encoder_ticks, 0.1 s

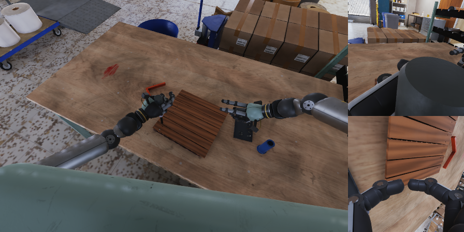R joints 60 60 -87 90 -37 18 36, 547 -221 118, 18 67 -72, 7 73 69, 4, tips 0 -12 129, 23 102 129, 0 10 130, -23 101 131. L joints 3 43 -44 110 11 7 126, 551 80 234, 77 -64 3, -64 -76 5, 0, tips 0 -3 138, 23 31 54, 0 16 79, -23 34 49. Torso joints 817. Base. Camera 122 9 768, 51 7 -86, 14 -99 0
2727,2732,1058,3072,1627,2255,2452,4,0,-12,129,23,102,129,0,10,130,-23,101,131,2078,2543,1551,3298,2174,2124,3483,0,0,-3,138,23,31,54,0,16,79,-23,34,49,817,0,0,2048

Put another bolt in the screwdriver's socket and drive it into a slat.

2799,2709,1002,3068,1548,2206,2257,5,0,-12,129,23,102,129,0,10,130,-23,103,128,2073,2534,1548,3272,2176,2146,3477,0,0,-18,130,23,-10,20,1,-11,19,-23,-13,19,817,0,0,2048
